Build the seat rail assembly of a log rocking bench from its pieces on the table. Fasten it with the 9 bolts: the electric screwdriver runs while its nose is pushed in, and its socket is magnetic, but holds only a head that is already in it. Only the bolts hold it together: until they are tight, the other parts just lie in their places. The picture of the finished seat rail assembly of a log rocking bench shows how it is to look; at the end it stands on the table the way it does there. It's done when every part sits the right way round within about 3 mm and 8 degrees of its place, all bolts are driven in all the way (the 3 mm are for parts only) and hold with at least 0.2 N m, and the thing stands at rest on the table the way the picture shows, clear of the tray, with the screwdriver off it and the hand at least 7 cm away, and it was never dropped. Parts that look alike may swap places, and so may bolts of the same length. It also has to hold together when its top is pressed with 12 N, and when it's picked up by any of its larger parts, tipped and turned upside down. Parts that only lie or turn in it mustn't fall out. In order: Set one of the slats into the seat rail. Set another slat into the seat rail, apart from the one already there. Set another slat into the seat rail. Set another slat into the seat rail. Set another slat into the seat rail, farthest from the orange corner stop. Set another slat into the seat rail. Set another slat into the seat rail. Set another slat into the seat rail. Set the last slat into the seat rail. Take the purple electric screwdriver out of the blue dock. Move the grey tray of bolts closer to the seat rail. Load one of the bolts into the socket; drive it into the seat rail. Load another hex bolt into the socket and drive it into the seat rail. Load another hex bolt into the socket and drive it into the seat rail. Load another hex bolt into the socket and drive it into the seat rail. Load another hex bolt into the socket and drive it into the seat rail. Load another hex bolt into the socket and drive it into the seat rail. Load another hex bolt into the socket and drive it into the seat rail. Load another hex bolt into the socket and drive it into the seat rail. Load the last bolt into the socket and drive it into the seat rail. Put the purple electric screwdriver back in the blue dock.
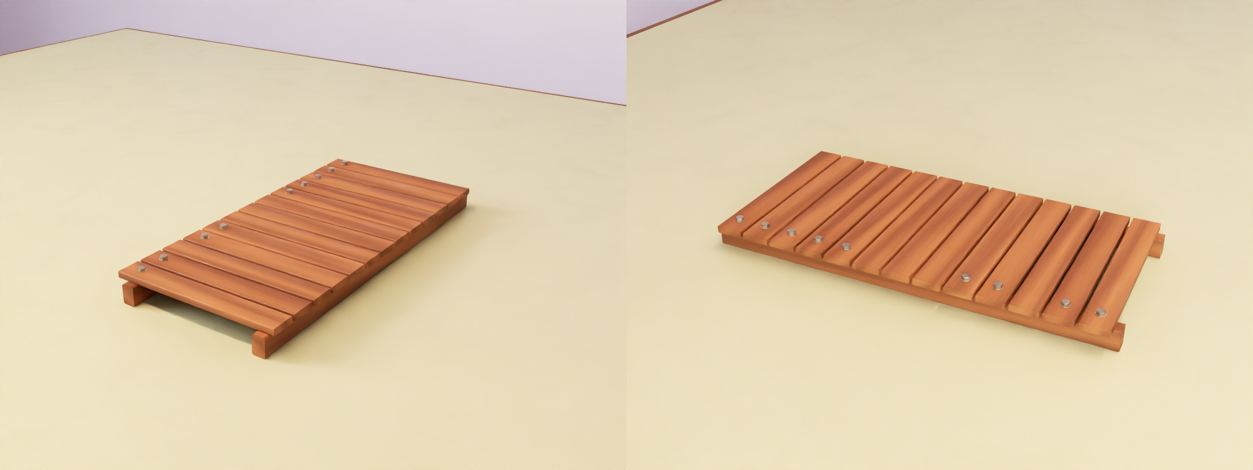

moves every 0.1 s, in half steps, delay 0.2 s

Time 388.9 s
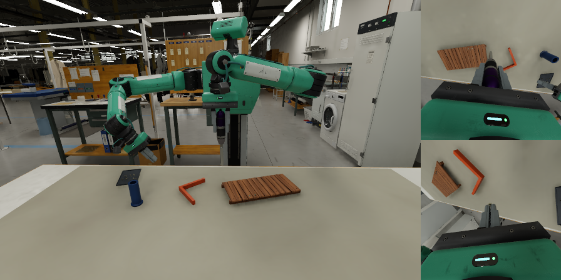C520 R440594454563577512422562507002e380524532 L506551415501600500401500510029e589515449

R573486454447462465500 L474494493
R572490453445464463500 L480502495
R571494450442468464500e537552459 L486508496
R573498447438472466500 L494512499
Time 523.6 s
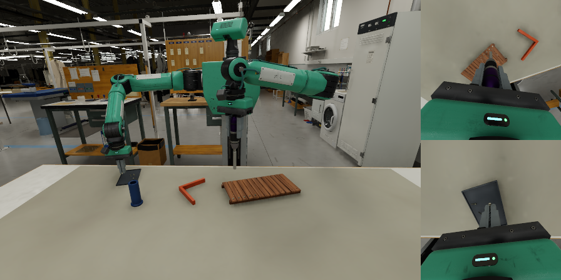C520 R392614472506600500401506490002e373517553 L520556415500600500423500563029e605519449

R595486449497472475500 L515482460500468500500
R597488450496470472500 L517480461500466500500
R602490450493470470500 L516480463500468500500
R601490447490470468500e526522439 L513482463497472501500
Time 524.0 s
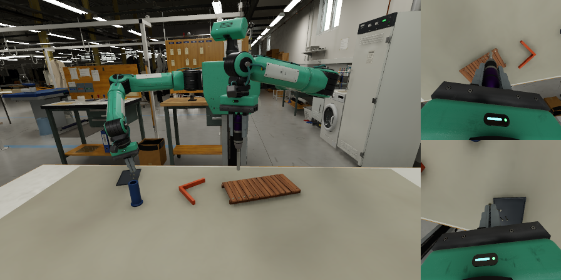C520 R411611461523597503407523471002e377518539 L523553407500600500411500545029e604516449

R601490447487470468500 L512488465497476501500
R601490447483470466500 L512496472500482500500
R598490448481472467500 L510506480500488500500
R596486444477474465500 L506510490500494500500
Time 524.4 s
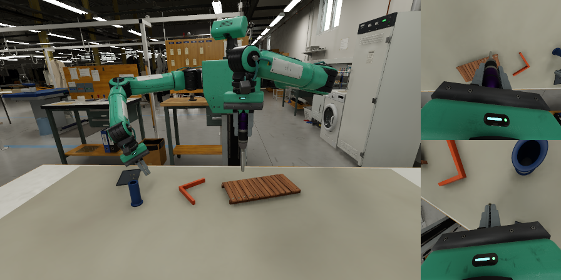C520 R433609449543590504424539449002e382524528 L525550399500600500403500526029e602514449

R596486444476476466500e534544448 L503512499
R598488445473478467500 L502506504e496508500
R598486445472480466500
R598484448469482467500
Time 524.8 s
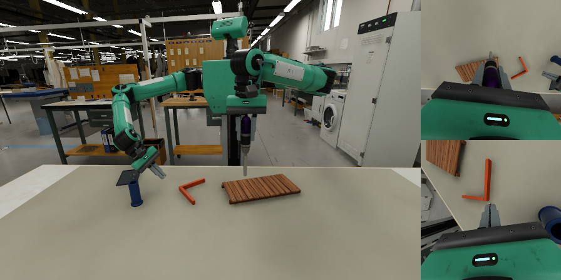C520 R453607437564577501446546429002e389532518 L526554397500600500403500522029e601516449

R597490450468484468500
R598486445468488468500
R599486444467490470500
R596486444466494472500
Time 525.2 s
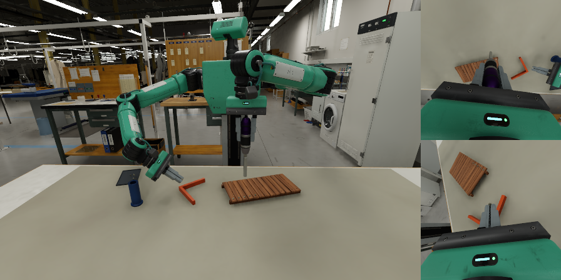C520 R473605426581559496468539414002e399544510 L526553397500600500403500522029e602515449

R595486446466496472500
R594488448468498475500
R598488445469500478500
R595486446472504480500e583544462
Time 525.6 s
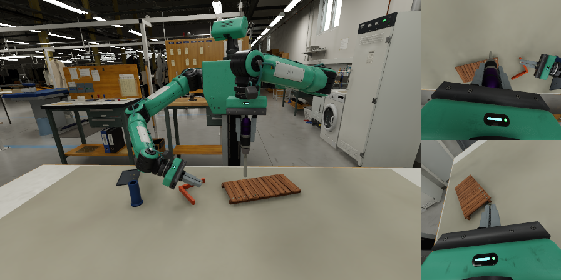C520 R494602413592539489479522405002e413557503 L526553397500600500403500522029e602515449

R594486450474504481500
R587484458477504484500
R581484468481504488500
R568484478490504494500
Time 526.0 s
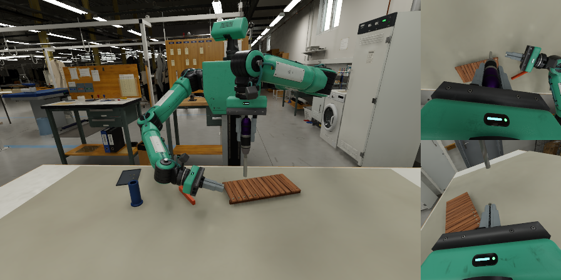C520 R513600402596522482480506402002e430566496 L526553397500600500403500522029e602516449

R551488487497502498500
R526492495
R509496501
hold
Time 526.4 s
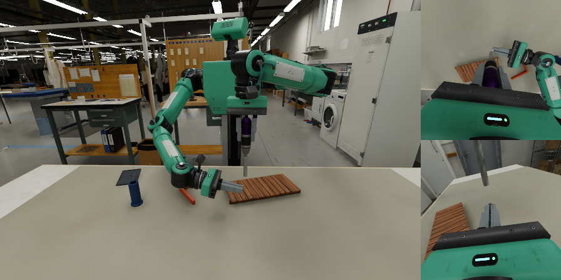C520 R526597397596517479479500402002e438567493 L526553397500600500403500522029e602516449

hold
hold
hold
hold
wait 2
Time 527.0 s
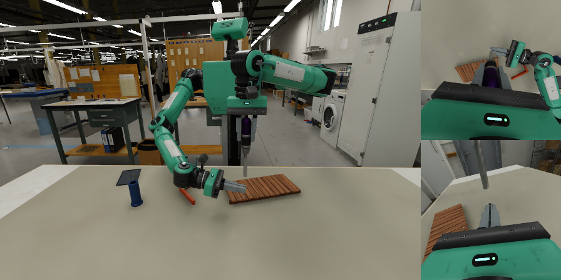C520 R527597397596517479478500402002e438567493 L526553397500600500403500522029e602516449

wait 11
L501500503
L501512503
L502526504
L502530504
L502528504
L501518503
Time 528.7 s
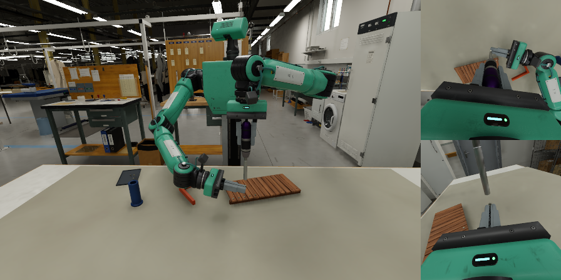C520 R527597397596517479478500402002e438567493 L526558397500600500403500522029e602518449

L501510503
L501506503
L501504503
L501502503
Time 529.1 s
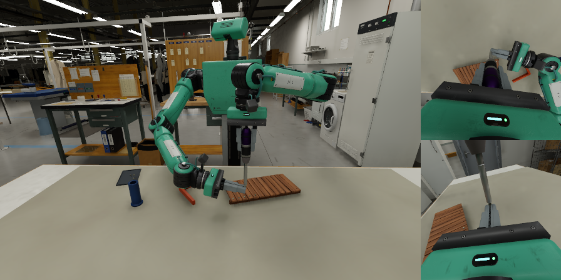C520 R527597397596517479478500402002e438567493 L526562397500600500403500522029e603521449

L501502503
hold
hold
R499494502
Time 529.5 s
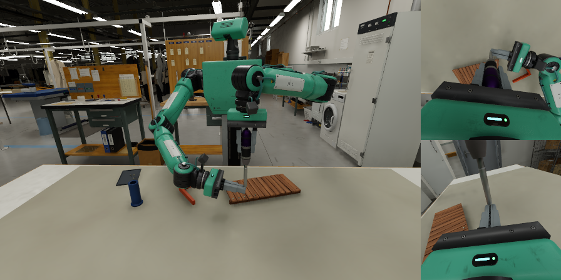C520 R527597397596517479478500402002e438567493 L526563397500600500403500522029e603521449

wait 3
L503500502
hold
L501500503500504500500
L497498505499512497500
L499498506499524497500e491494499
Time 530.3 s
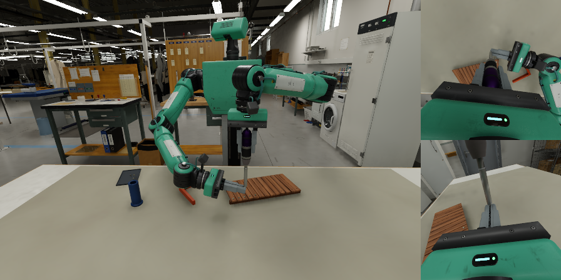C520 R527597397596517479478500402002e438567493 L526563397499600500403499522029e603521449

L502500504500534500500
L502500501502550501500
L496500502501566498500
L495500504499580497500e487494499
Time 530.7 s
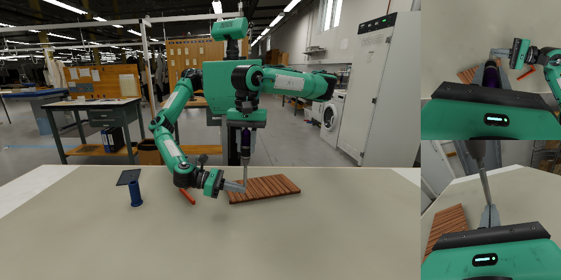C520 R527597397596517479478500402001e438567493 L526563397499600500409499541029e603520449

L500500504500588500500
L502498504500594500500
L502498504500590500500
L500498504500536500500e491496499
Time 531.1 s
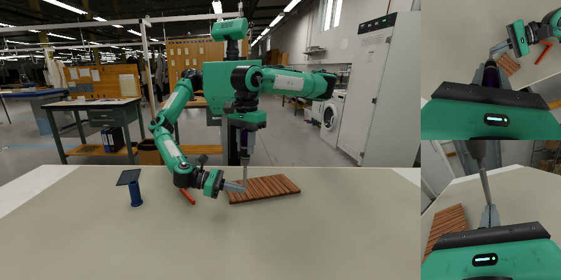C520 R527597397596517479478500402001e438567493 L526563397500600500448500585029e603520449

Re507498497 L500498504500466500500
L501496503500422500500e491500499
Re502506497 L502502501501408498500
L502494501500404500500e491498499
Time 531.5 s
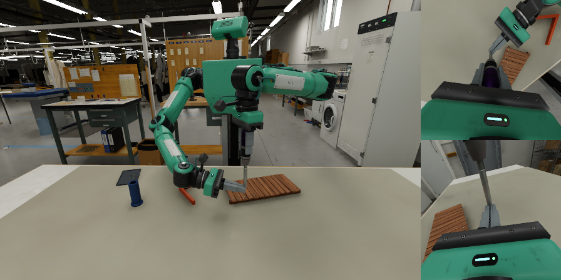C520 R527597397596517479478500402001e438566493 L526563397500600500456500590029e603520449

Re503508499 L502502504500404500500
L503494502500414500500e494498499
L502502504501424498500
hold
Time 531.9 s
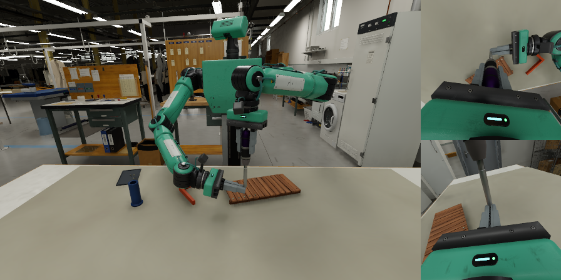C520 R527597397596517479478500402002e438567493 L526563397500600500409500541029e603521449

R500498504498500499500 L500500504500498500500
L501500503500512500500
R501496503 L501498503
hold
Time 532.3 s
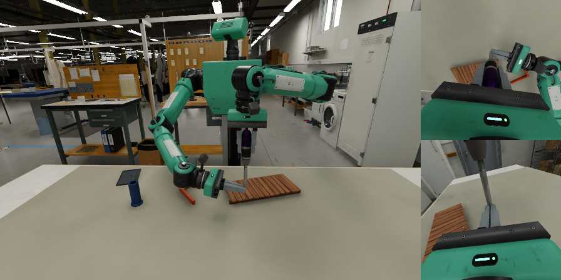C520 R527597397596517479478500402001e438567493 L526563397500600500402500520029e603521449

hold
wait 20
R501496503500500500515
R501496503500500500509
L501496503
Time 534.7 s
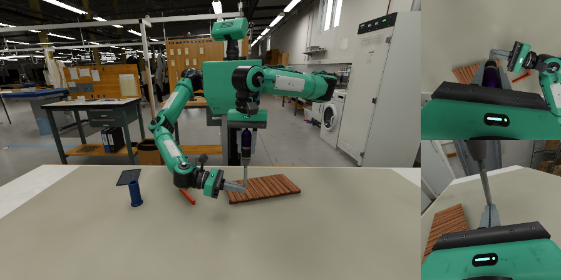C520 R527597397596516479478500402001e438567493 L526563397500600500402500522029e603521449

hold
R498500503500500500497
L501496503
R498498503500502500495
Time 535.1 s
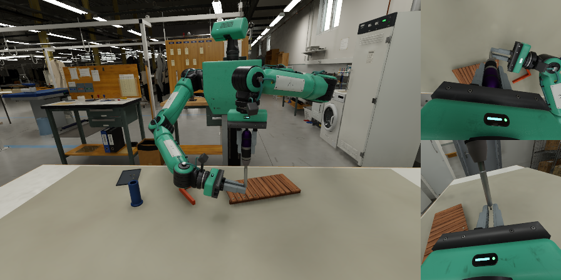C520 R527597397596516479478500402011e438567493 L526563397500600500402500522029e603521449

R490496505
R479492508500498500508
R462490512
R452488513500500500500 L501494503
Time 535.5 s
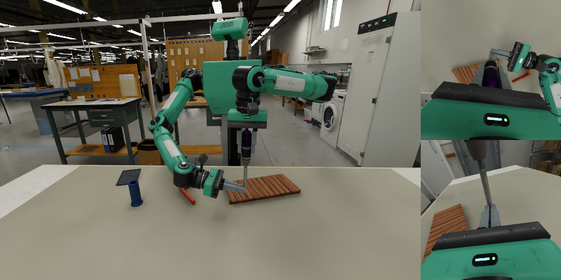C520 R526597397596517478478500403006e436567494 L526563397499600500402499522029e603521449

R448490515 L503486507
R459492517500498500497 L509480512500498500500
R490500524500494504497 L521486520500496500500
R525508532501488510497 L531498529500496500500
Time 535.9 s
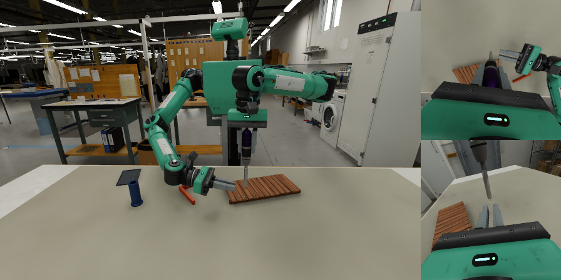C520 R515595400596517478478500402010e429566497 L527562397500600500402500522029e604520449

R547518541504482517500 L542508535500494500500
R560522551506478525500 L544512539500492500500e552510511
R566526560505474534500 L548512544500490500500
R569530567504470540500 L551514546500488500500
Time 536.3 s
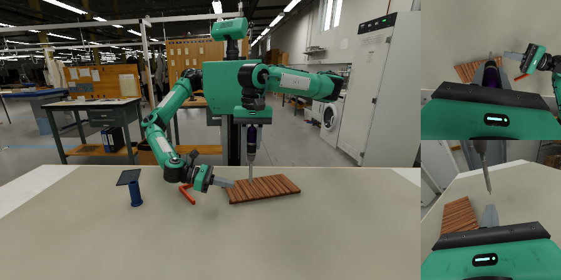C520 R521598407596525488488501401000e429563495 L534562403500600500402500518029e615522451

R569536567501472543500 L551518546500486500500
R569534564499476544500e534444453 L551516546500486500500
R564536561494480543500 L549516547503488499500e556512520
R558536558493486538500 L549516547503488499500
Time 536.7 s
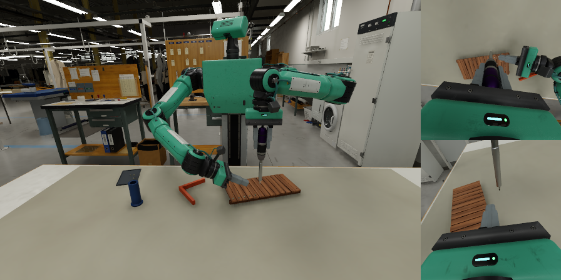C520 R536605420585552507507502400000e435552487 L544566412500600499400500509029e628526455

R547538546493490531500 L548514544500488500500
R530546531493494522500 L550520545500488500500
R516542517 L546522543500488500500
R503534507498500503500 L540524539501490498500
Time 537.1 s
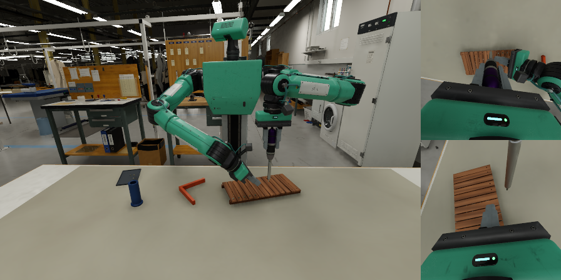C520 R546613429570571511516500401000e441545482 L554570420500600500400500501029e638527459

R496524502 L532528532501492498500
R499512502500500500500 L525532525500494500500
R499506502 L516532517500496500500
R501506503 L506530509
